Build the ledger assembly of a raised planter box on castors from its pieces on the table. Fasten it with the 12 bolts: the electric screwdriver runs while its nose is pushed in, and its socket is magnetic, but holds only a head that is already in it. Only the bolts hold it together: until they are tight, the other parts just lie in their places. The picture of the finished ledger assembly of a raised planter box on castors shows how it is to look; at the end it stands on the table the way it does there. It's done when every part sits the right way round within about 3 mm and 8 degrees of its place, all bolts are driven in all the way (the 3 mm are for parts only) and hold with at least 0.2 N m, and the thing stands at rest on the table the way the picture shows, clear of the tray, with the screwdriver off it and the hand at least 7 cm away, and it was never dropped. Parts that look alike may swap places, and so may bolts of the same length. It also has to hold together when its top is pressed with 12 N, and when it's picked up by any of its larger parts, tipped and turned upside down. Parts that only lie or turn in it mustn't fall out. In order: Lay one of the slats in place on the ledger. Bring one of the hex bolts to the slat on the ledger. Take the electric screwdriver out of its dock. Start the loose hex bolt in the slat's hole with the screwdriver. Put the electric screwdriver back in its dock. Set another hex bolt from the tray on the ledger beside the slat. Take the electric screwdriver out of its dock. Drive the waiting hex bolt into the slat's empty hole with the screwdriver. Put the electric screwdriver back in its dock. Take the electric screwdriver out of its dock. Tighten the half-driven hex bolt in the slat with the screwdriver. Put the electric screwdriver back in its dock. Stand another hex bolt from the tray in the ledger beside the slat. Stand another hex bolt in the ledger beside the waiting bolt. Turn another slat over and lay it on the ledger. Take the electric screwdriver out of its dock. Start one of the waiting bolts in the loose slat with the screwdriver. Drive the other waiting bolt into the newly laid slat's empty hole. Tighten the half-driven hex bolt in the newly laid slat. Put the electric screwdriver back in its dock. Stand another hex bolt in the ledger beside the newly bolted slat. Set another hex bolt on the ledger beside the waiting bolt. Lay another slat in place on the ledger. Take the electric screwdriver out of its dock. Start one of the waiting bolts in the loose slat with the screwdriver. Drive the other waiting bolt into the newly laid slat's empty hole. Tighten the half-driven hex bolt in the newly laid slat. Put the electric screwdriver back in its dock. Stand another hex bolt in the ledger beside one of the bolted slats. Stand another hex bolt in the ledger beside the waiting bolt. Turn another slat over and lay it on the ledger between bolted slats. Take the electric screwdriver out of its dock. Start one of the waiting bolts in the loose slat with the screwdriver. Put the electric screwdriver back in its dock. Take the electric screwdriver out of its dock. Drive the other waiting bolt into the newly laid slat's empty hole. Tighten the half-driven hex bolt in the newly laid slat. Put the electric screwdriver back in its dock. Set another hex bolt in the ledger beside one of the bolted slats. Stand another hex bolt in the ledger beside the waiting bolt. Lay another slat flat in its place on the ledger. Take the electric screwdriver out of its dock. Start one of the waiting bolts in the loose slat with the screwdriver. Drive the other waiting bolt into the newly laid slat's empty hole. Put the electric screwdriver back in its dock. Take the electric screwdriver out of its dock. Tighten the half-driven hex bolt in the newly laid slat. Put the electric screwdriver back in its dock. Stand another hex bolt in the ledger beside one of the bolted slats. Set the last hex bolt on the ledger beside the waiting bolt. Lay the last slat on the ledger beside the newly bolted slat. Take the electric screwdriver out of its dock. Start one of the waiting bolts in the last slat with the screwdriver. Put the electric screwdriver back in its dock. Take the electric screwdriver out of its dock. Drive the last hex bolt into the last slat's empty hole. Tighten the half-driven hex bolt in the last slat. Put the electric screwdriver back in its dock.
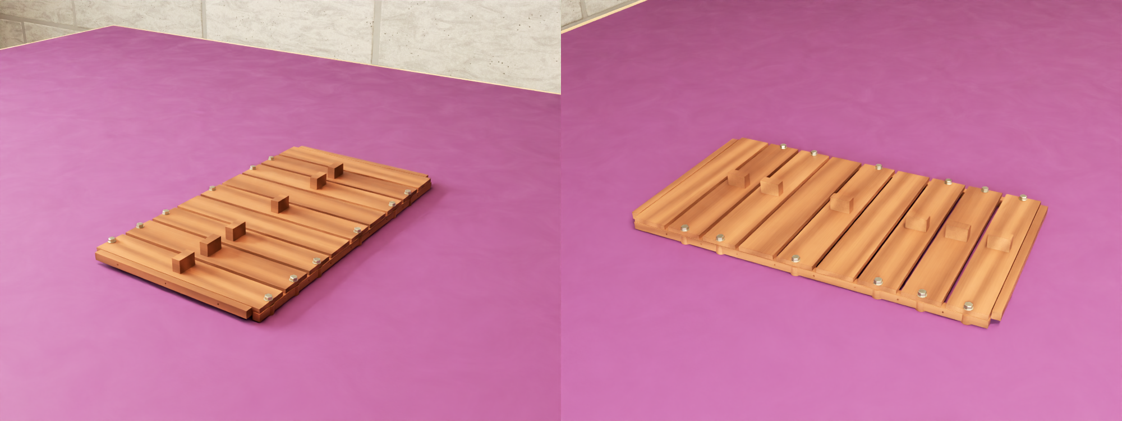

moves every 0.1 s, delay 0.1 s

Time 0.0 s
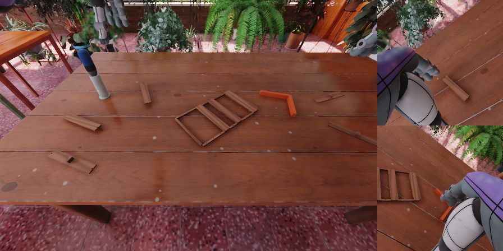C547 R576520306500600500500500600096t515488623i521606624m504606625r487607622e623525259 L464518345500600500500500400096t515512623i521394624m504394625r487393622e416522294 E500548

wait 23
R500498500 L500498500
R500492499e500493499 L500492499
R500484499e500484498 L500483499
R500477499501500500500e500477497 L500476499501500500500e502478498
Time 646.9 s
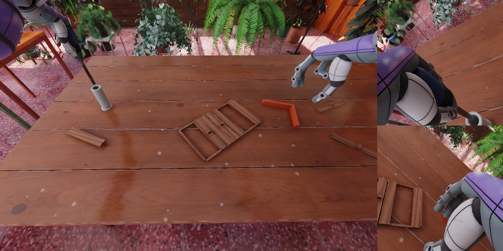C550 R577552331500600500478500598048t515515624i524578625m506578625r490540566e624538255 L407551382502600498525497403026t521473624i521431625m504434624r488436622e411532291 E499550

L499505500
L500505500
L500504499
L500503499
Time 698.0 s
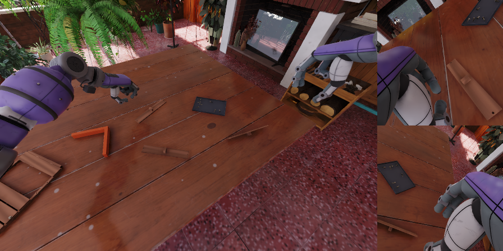C550 R577552331500600500478500598048t515515624i524578625m506578625r490540566e624538255 L443595372506600507430509429004t517467606i518439607m506457574r490460566e408555281 E499550

B513466475
B512468476
B511469477
B510470478
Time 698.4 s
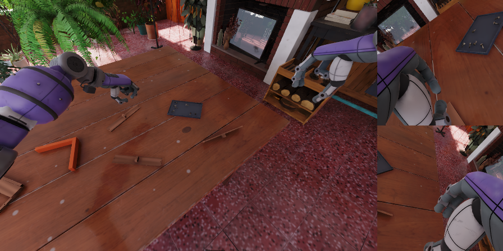C550 R577552331500600500478500598048t515515624i524578625m506578625r490540566e624538255 L443595372506600507430509429004t517467606i518439607m506457574r490460566e408555281 E499550

B510472480
B510474481
B509477483
B508479484
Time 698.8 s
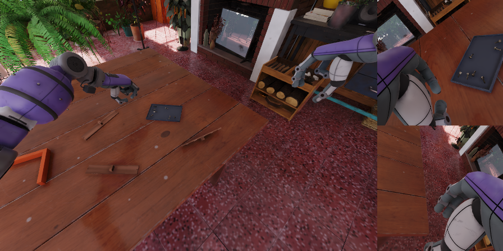C550 R577551331500600500478500598048t515515624i524578625m506578625r490540566e624538255 L443595372506600507430509429004t517467606i518439607m506457574r490460566e408555281 E499550

B507480485
B507482487
B506485489
B505487491
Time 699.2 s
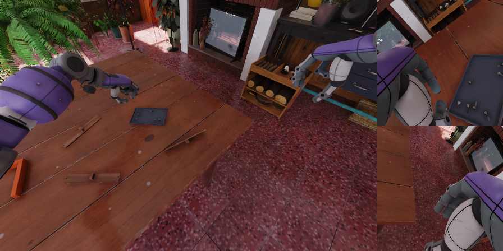C550 R577552331500600500478500598048t515515624i524578625m506578625r490540566e624538255 L442595372505600507430509429004t517467606i518439607m506457574r490460566e408555281 E499550

B504490492
B503492494
B502494495
B501496497
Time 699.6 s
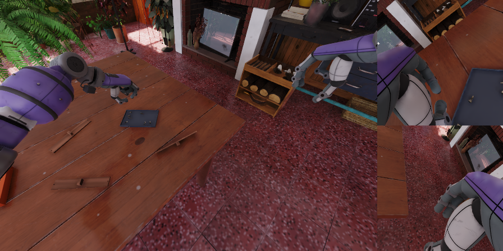C550 R577551331500600500478500598048t515515624i524578625m506578625r490540566e624538255 L443595372506600507430509429004t517467606i518439607m506457574r490460566e408555281 E499550

hold
hold
hold
hold
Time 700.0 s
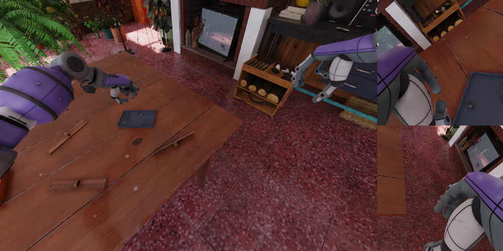C550 R577551331500600500478500598048t515515624i524578625m506578625r490540566e624538255 L443595372506600507430509429004t517467606i518439607m506457574r490460566e408555281 E499550

hold
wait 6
L500497500
L501492500
L502498500
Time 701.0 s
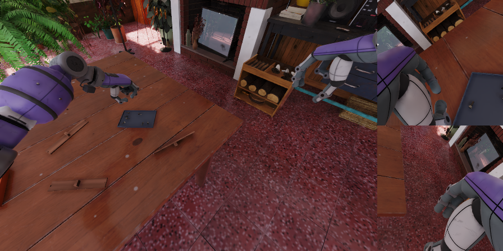C550 R577551331500600500478500598048t515515624i524578625m506578625r490540566e624538255 L443594372506600507430509429004t517467606i518439607m506457574r490460566e408555281 E499550

L503515500
L505528501
L506531501
L505526501500501500500
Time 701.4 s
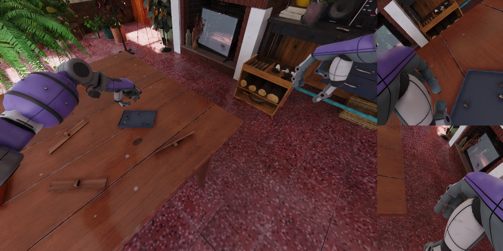C550 R577551331500600500478500598048t515515624i524578625m506578625r490540566e624538255 L445601372506600507430509429004t517467606i518439607m506457574r490460566e409557281 E499550

L504520500
L503513500500500500500
hold
hold
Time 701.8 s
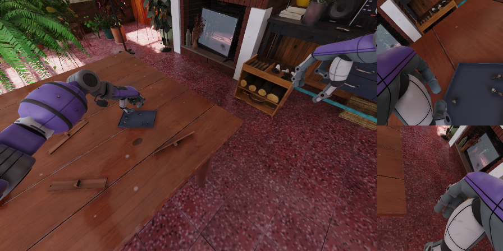C550 R577551331500600500478500598048t515515624i524578625m506578625r490540566e624538255 L446609372506600506429509430004t517467606i518439607m506457574r490460566e412560281 E499550

hold
L500500500
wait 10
L501501500
L502503499500501500500
L503504499500502500500
L503504498500502500500
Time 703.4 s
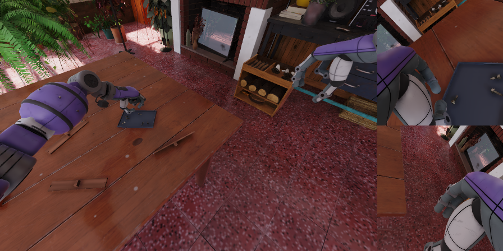C550 R577551331500600500478500598048t515515624i524578625m506578625r490540566e624538255 L446609372506600507429509430004t517467606i518439607m506457574r490460566e413561281 E499550

L503504498500502500500
L503504498
L504504498500501500500t500501500i500499500
L503504498500502500500
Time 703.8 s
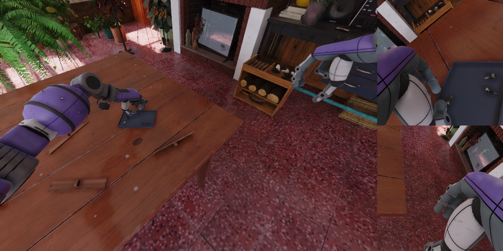C550 R577551331500600500478500598048t515515624i524578625m506578625r490540566e624538255 L448611371506600506427509432004t517467606i518439607m506457574r490460566e413562281 E499550

L503505498
L502505499500501500500
L501505500
L500505500
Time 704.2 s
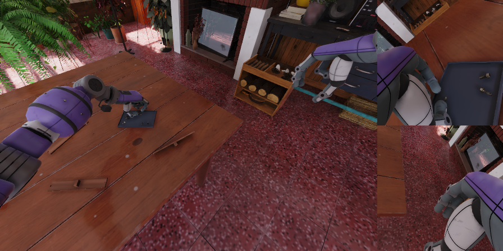C550 R577551331500600500478500598048t515515624i524578625m506578625r490540566e624538255 L449613370506600506426509434005t517468606i518438608m506457574r490460566e414562281 E499550

L500505500
L501505500
L501504500
L500500500
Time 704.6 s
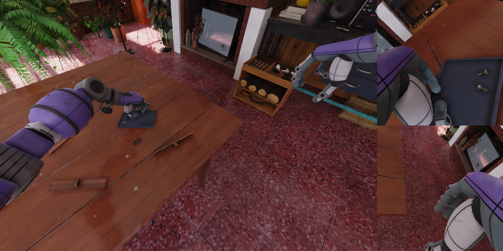C550 R577551331500600500478500598048t515515624i524578625m506578625r490540566e624538255 L449615370506600506426509434005t517468606i518438608m506457574r490460566e415563281 E499550

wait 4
L500500500t500501501
Lt500497501i500503501
L500502500t500498500i500501500r500500499
L500504500t500496498i500503498m500500497r500500497
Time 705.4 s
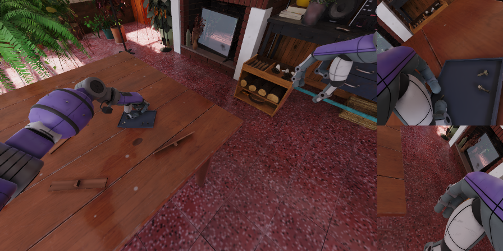C550 R577551331500600500478500598048t515515624i524578625m506578625r490540566e624538255 L449615370506600506426509434004t517467607i518439608m506457574r490460566e415563281 E499550

Lt500496498i500504498
Lm500500497r500500497
Lm500500497r500500497
L500502499499501500500t500498500i500502499m500500497
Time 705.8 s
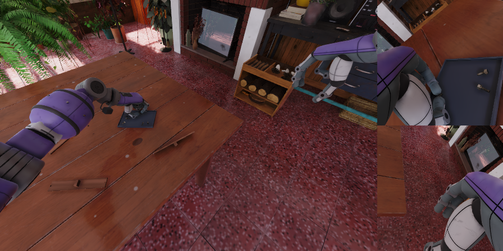C550 R577551331500600500478500598048t515515624i524578625m506578625r490540566e624538255 L449615370506600506426509434000t517462604i519442606m506457571r490460563e415563281 E499550

Li500502499m500500497r500500497
L500499500i500502500m500500497r500499497
Lt500499500i500502500m500500497
L500502500t500498500i500502500m500500497r500499497
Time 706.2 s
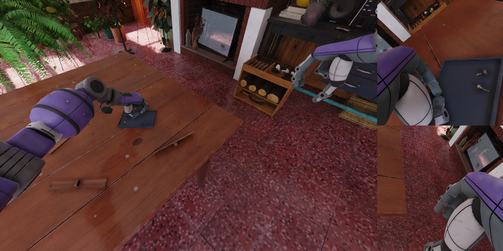C550 R577551331500600500478500598048t515515624i524578625m506578625r490540566e624538255 L449615370506600506425508434000t518461604i519444606m507457567r490459559e415563282 E499550

Li500502500r500499498
Lt500498500i500502500m500499498r500499498
Lr500499499
L499501500t500498499i500502499m500499499r500499499
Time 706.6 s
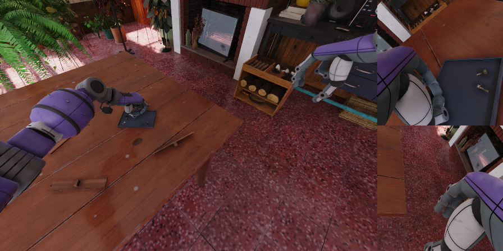C550 R577551331500600500478500598048t515515624i524578625m506578625r490540566e624538255 L449615370506600506425509434000t518460605i519446606m507456564r490458556e415563282 E499550

Lt500497499m500499499
L499500500i500503499
L500499500
L500498500
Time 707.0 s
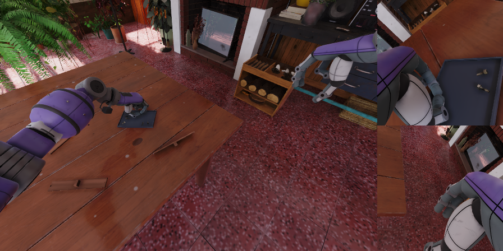C550 R577551331500600500478500598048t515515624i524578625m506578625r490540566e624538255 L449615370506600506425509434000t518459605i519446606m507455563r490457556e415563282 E499550

L500498500
L500498500
L500497500
L500495500
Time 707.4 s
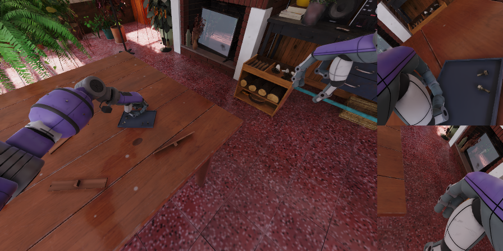C550 R577551331500600500478500598048t515515624i524578625m506578625r490540566e624538255 L449614370506600506425508434000t517459605i519446607m507455563r490457556e415563282 E499550

L501493500
L501492500
L500492500
L499493500
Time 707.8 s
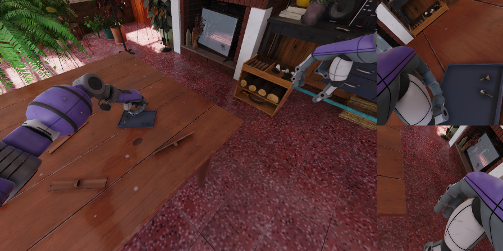C550 R577551331500600500478500598048t515515624i524578625m506578625r490540566e624538255 L449611370506600506425508434000t517459605i519446607m507455563r490457556e414562282 E499550

hold
L500499500i501504498
hold
hold
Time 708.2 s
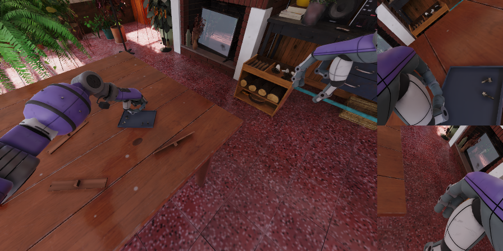C550 R577551331500600500478500598048t515515624i524578625m506578625r490540566e624538255 L449610370506600506425508434000t517459605i519446607m507455563r490457556e414561282 E499550

hold
L500499500
L502494499
L506487498t501497499
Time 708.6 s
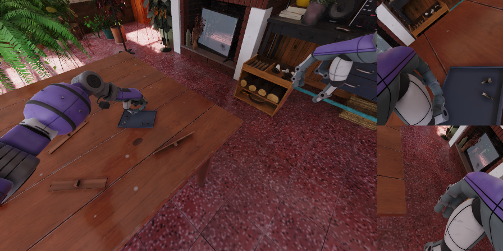C550 R577551331500600500478500598048t515515624i524578625m506578625r490540566e624538255 L449610370506600506425508434000t517459605i519446607m507455563r490457556e414561282 E499550

L519485495
L534488493500501500500
L543490491
L545490490500502500500
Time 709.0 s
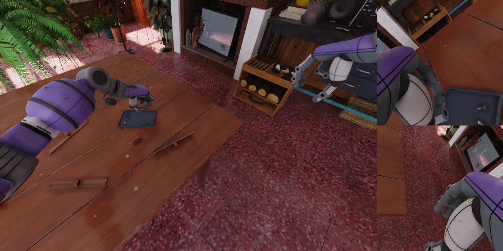C550 R577551331500600500478500598048t515515624i524578625m506578625r490540566e624538255 L460604368506600506425508435000t518459605i519446607m507455563r490457556e413561282 E499550

L544492489
L543495489499502500500
L544497489e514501508
L546497489500502500500
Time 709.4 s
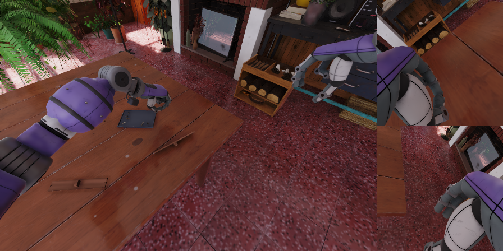C550 R577551331500600500478500598048t515515624i524578625m506578625r490540566e624538255 L479601363506600505423508437000t518459605i519446607m507455563r490457556e418563284 E499550

L546496490
L543495490500501500500
L545494490499502501500
L545493491
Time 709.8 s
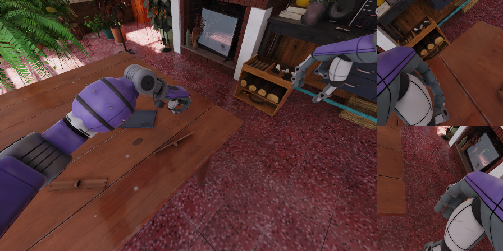C550 R577552331500600500478500598048t515515624i524578625m506578625r490540566e624538255 L498599359506600505422507438000t518459605i519446607m507455563r490457556e426564288 E499550

L545493491500502500500
L542494492
L534495493500501500500
L524496494
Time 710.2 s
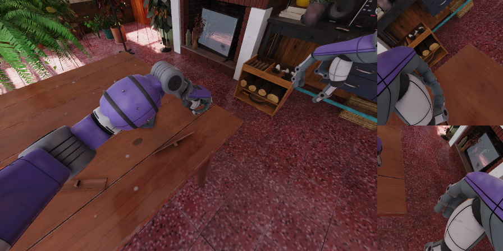C550 R577552331500600500478500598048t515515624i524578625m506578625r490540566e624538255 L516597355506600504420507440000t518459605i519446607m507455563r490457556e438564292 E499550

L514497496
L505499499
hold
hold
hold
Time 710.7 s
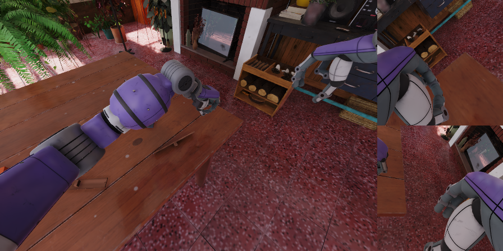C550 R577552331500600500478500598048t515515624i524578625m506578625r490540566e624538255 L521596354505600504420507440000t518459605i519446607m507455563r490457556e442564293 E499550

hold
B499502502
B498505504
B497507505
B496509507
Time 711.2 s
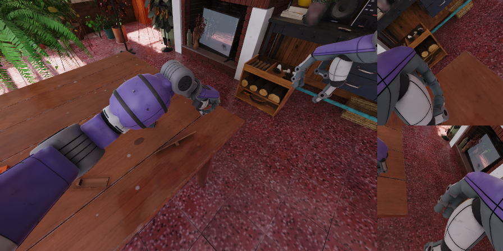C550 R577552331500600500478500598048t515515624i524578625m506578625r490540566e624538255 L521596354505600504420507440000t518459605i519446607m507455563r490457556e443564293 E499550

B496512509
B495514510
B494516512
B492518514
